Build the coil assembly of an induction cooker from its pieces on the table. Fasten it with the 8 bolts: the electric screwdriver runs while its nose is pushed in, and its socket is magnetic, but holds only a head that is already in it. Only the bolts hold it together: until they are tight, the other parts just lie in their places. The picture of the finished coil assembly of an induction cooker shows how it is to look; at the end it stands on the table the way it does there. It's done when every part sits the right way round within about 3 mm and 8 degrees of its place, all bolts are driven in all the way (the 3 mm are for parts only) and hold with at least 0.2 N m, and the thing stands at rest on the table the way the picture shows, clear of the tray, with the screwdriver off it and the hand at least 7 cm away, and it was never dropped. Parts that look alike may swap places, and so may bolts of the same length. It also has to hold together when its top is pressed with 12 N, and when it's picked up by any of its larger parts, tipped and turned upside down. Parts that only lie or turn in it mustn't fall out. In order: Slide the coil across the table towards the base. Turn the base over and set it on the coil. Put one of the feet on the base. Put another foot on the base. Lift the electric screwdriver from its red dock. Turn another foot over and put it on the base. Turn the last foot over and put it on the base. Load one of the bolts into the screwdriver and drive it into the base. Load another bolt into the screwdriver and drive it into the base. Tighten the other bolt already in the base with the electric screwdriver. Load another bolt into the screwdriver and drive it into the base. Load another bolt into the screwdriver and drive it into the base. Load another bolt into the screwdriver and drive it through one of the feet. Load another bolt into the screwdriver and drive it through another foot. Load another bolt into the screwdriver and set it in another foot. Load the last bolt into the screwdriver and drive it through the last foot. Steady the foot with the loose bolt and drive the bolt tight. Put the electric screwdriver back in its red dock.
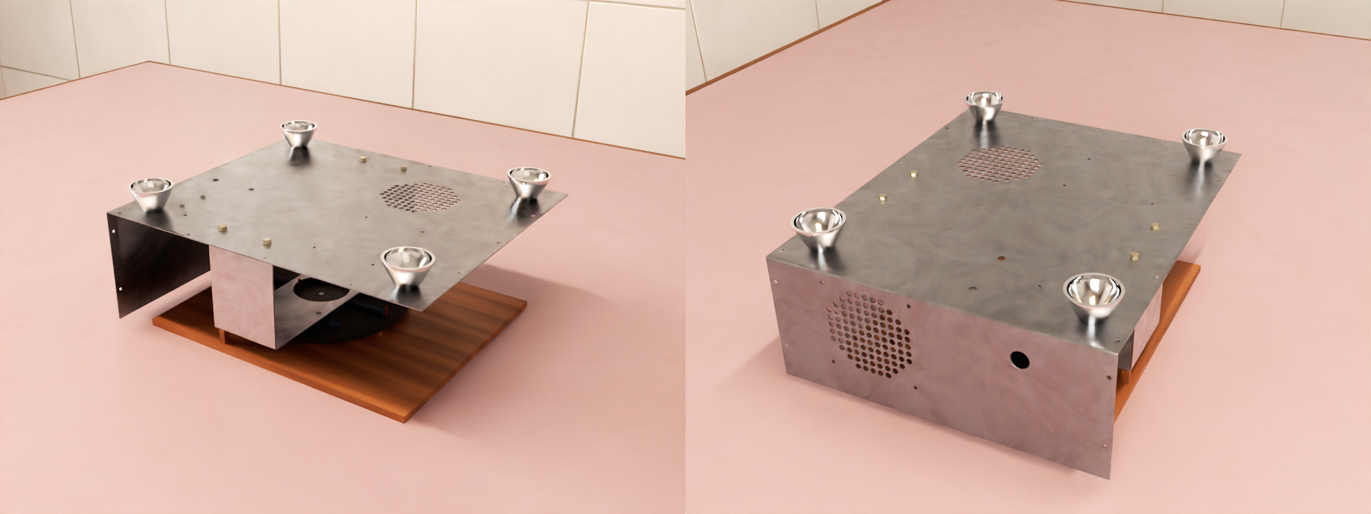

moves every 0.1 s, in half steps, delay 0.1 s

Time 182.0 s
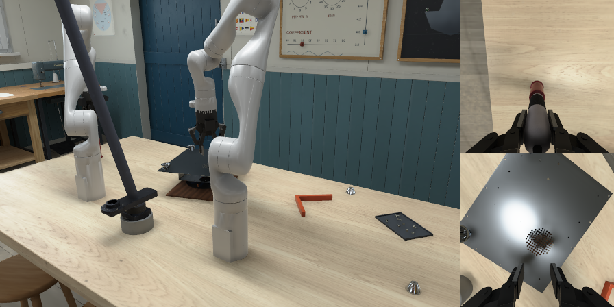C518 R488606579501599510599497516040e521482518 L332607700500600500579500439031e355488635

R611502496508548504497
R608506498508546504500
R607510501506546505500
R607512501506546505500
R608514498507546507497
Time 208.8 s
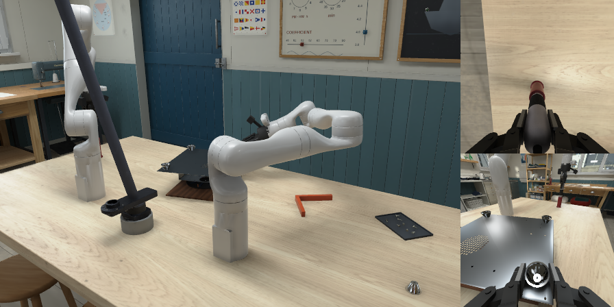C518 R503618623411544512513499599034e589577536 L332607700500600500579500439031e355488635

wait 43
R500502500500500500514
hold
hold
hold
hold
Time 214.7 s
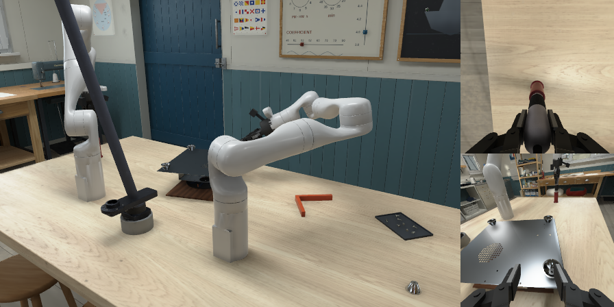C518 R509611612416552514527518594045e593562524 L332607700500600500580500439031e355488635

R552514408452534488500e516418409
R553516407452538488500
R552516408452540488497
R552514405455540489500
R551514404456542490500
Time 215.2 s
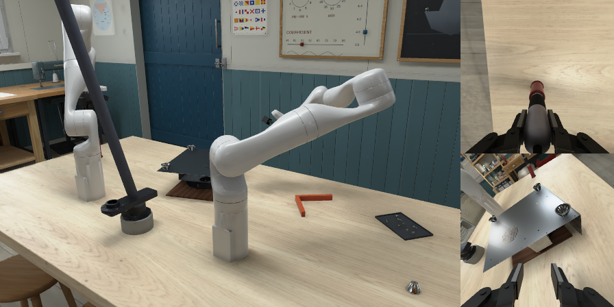C518 R524616584429568516563551558041e594538500 L332607700500600500580500439031e355488635

R552512405457546489500
R552512405459546488500e461416422
R553514407460546489500
R555516408463548490496
R549514408466550490500
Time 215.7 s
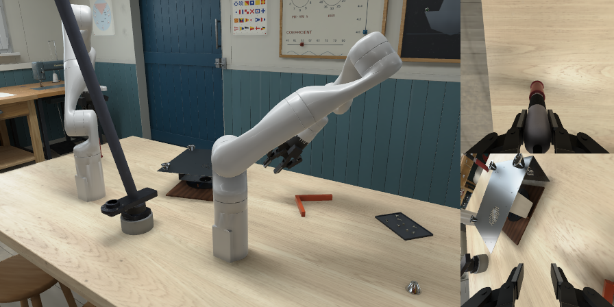C518 R537619562442580518581557510041e583516479 L332607700500600500580500439031e355488635

R547516404467552489495
R548514403467552489500
R552512405470554490500
R551514404473556490500
R548516403473556490500
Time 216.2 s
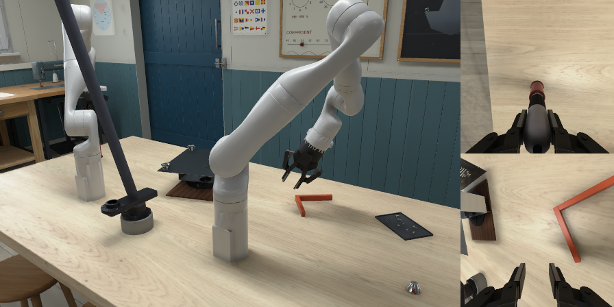C518 R550623536459589519576545453036e564498466 L332607700500600500580500439031e355488635

R548516406476556490500
R547514409477558489497
R549512408480558490500e440466479
R553510407483558487497
R554514404485560489500
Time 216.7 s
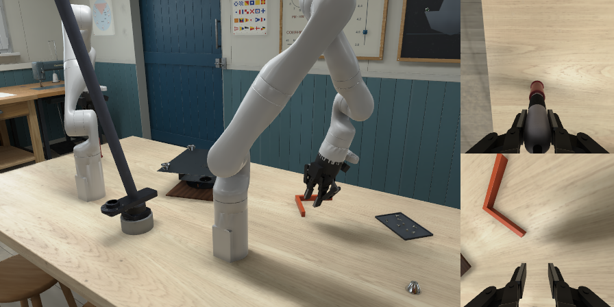C518 R563627510477596519542527413032e548489460 L332607700500600500580500439031e355488635

R552514405487562489500
R552514405490562490500
R551514406492560489500
R551514406495560489500
R551512404496562488500
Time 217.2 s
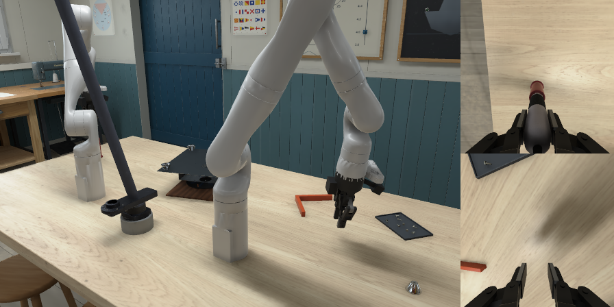C518 R577631485497598518489518402033e540486456 L332607700500600500579500439031e355488635

R550512402499562488500e484504465
R549512405500562490500
R551512406505562489500
R552512408506562488500
R552514405509562489500
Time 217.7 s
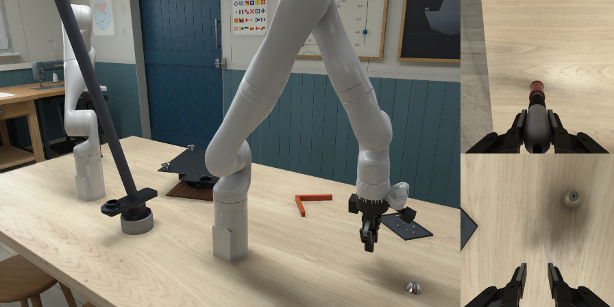C518 R590634459517597517439524425033e537489445 L332607700500600500579500439031e355488635

R555514408509558489500
R547512414510552490500
R538510430510544490500
R526508451507532493500
R517504473504520495500
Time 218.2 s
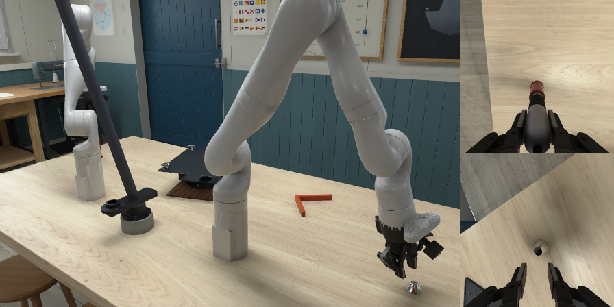C518 R601637439531594515415535460033e536495432 L332607700500600500579500439031e355488635

R509502489
R502500496
R500500503500500500500
hold
hold
hold
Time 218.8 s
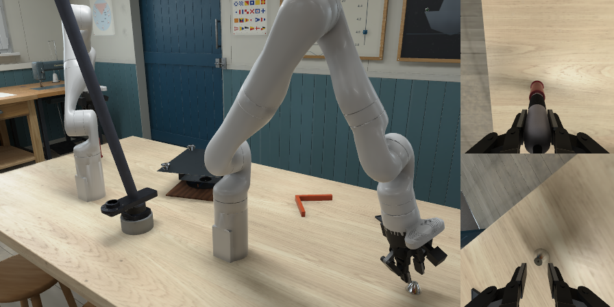C518 R602638438533593514414536464033e536495431 L332607700500600500579500439031e355488635

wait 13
R500502500
R500510500
R501520502
R503528500
R503528500
R502524499
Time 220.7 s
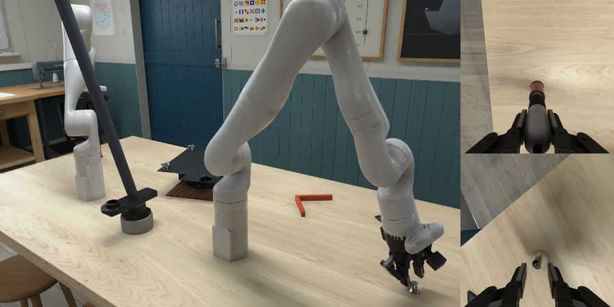C518 R603642438533593514414536464033e539499428 L332607700500600500579500439031e355488635

R501518502
R500512500
R500510500500500500488
R500516500
R500522500
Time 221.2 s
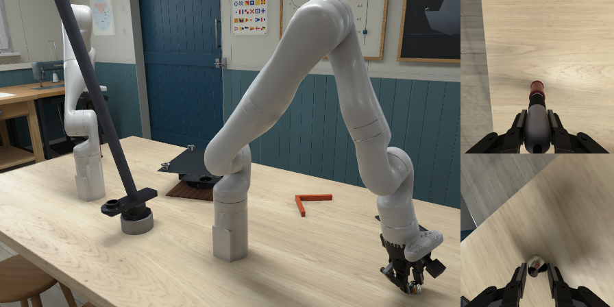C518 R603645438533593514414536464033e541500427 L332607700500600500579500439031e355488635

hold
R497522500502500496500
R494520499506500488500
R492520499510500480500
R490520497513500473490
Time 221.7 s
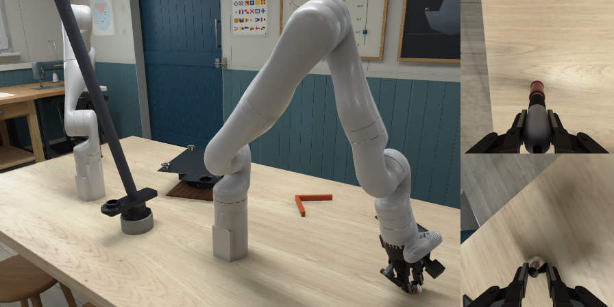C518 R603645438539591516417542465027e533504416 L332607700500600500579500439031e355488635

R490520497513500473500
R492520499514502478500
R492520499511502482500
R490518497510500483500
R488518497507500485500
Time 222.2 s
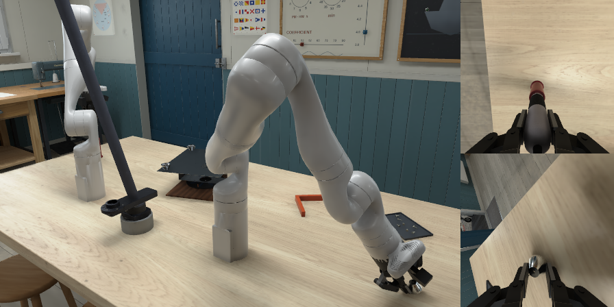C518 R602644437559577524429563470026e508524393 L332607700500600500580500439031e355488635

R486516495506502491500
R485516496505502496500
R484516495503500500490
R482516496
R481518494
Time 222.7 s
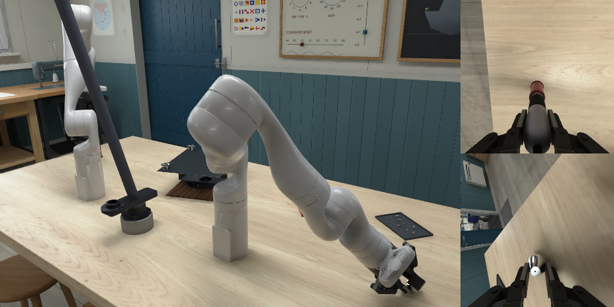C518 R600643436566570527436571472023e497533388 L332607700500600500580500439031e355488635

R480520492500502507514
R479524491
R479526491
R484516492499502506487
R483510493
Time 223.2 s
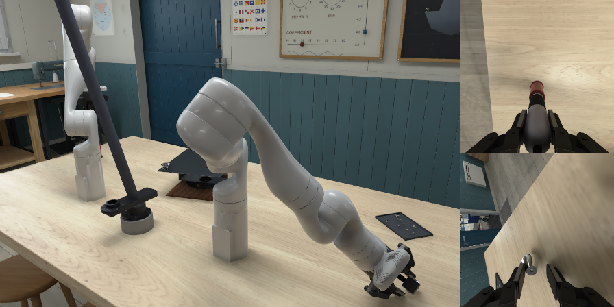C518 R597644435566570527435571473037e494533388 L332607700500600500579500439031e355488635

R486504495
R486510495499500506500
R493506500
R490504497
R489502495
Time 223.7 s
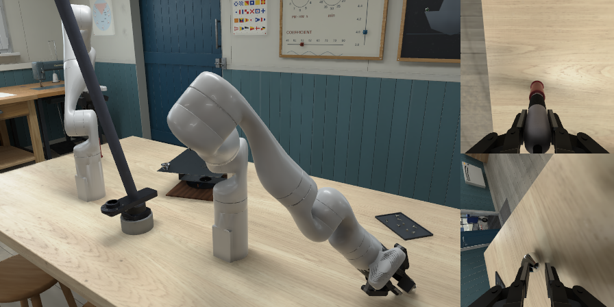C518 R594643434565571527435570472023e491531389 L332607700500600500579500439031e355488635

R488500494
R488498494
R489500495
R493500497
hold
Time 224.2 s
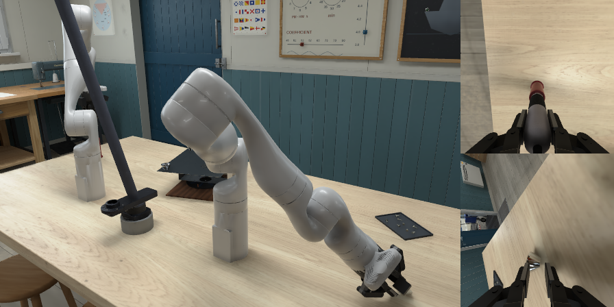C518 R591643433564572527434570472023e488530390 L332607700500600500579500439031e355488635

hold
hold
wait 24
R500498500500500500503
R499494498
R499484498500500500513
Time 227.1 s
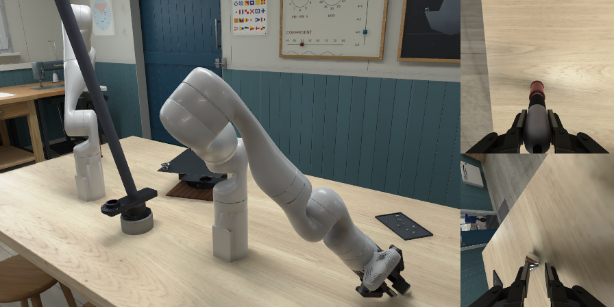C518 R591643433564572527434570472027e488529390 L332607700500600500579500439031e355488635

R498474497498498501500
R499468496492492503500
R505468486483484507503
R514476482472472513506
R522490476463460517500
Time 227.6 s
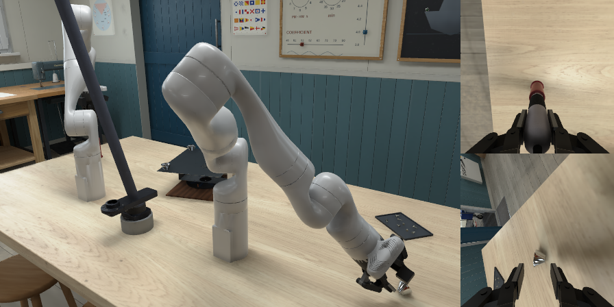C518 R592635430557578525434562457043e495514400 L332607700500600500579500439031e355488635

R526496478458450521504
R525498480455446523500e618436580
R522498486457442526503
R521502495461440528500
R521500502465438530500
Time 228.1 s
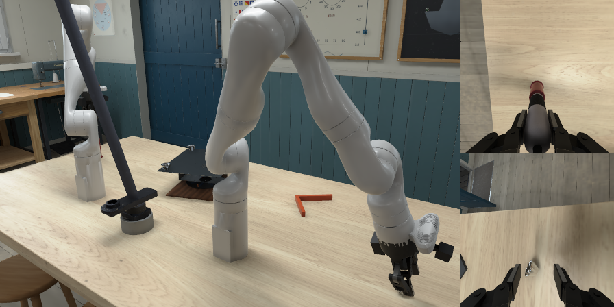C518 R597635426532593516456529415049e523499418 L332607700500600500579500439031e355488635

R515502511469436532500
R513500518473436534500
R508502529477436536500
R506502535481438536504
R503502538487444534500
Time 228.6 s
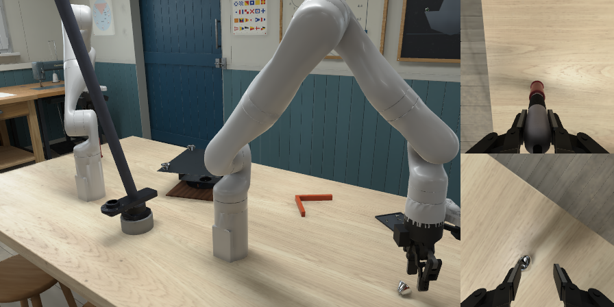C518 R601634430499600501508501400049e547501431 L332607700500600500579500439031e355488635

R499502533491456529500e562528521
R500502524494470519496
R499504516497482512500
R500502507
R500502503
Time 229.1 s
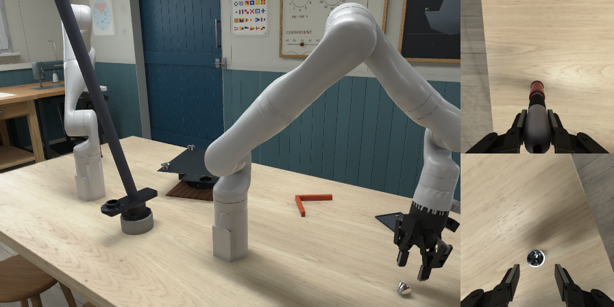C518 R601634437481598492538500408050e557506435 L332607700500600500579500439031e355488635

hold
hold
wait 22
R500502500500498500503
R497510500500496500503
R494520499500496500503
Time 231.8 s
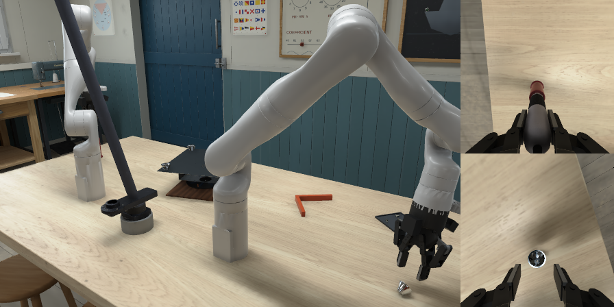C518 R601635437481598492539500408053e557506435 L332607700500600500579500439031e355488635

R493532497500494500494
R493538497500492500493
R493536497500494500500
R494526499
R497514500500498500500
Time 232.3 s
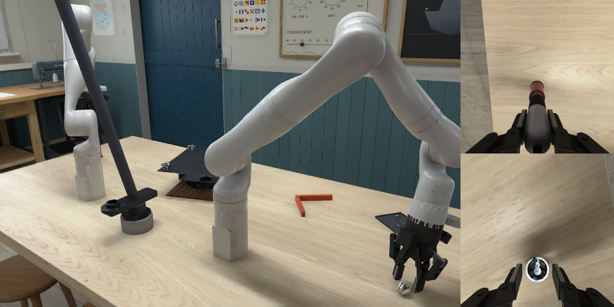C518 R600644436481598491544500410046e560509433 L332607700500600500579500439031e355488635

R497510500
hold
hold
hold
R500500500500500500460
R500500500500500500460
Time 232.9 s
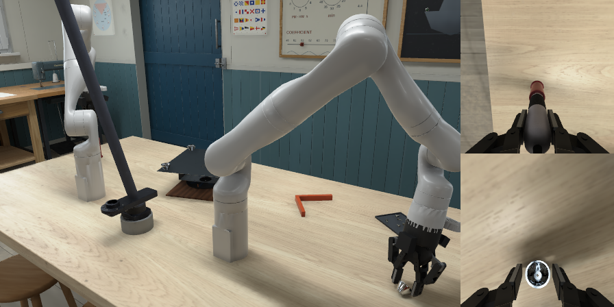C518 R599645436481598491544500410044e561510433 L332607700500600500579500439031e355488635

R500500500500500500460
R500500500500500500463
hold
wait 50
R500494497
R500486497
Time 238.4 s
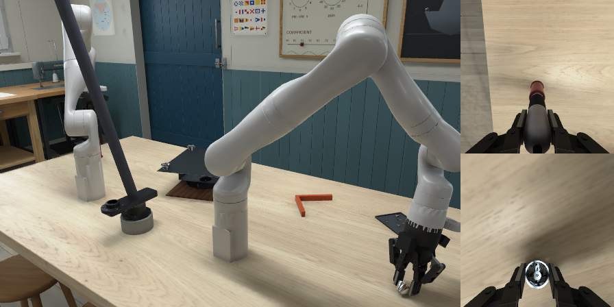C518 R599645436481598491544500410034e561510433 L332607700500600500579500439031e355488635

R495476504502496499500
R489468513503488500500
R478466524505474504500
R468468538507460507500e474478502
R453474554510448507500
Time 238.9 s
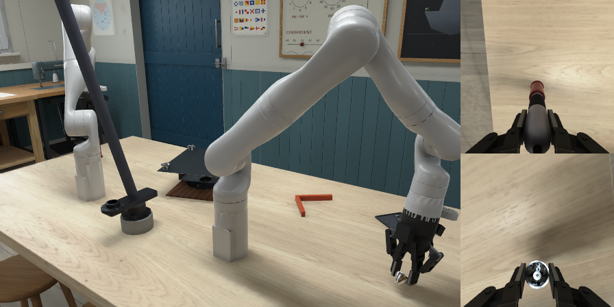C518 R596638440481598491556503417034e555505434 L332607700500600500579500439031e355488635

R444478566513438508500
R437484573517432510500
R437484573517430510500e482490499
R435484574517432513500
R435484577517436513500
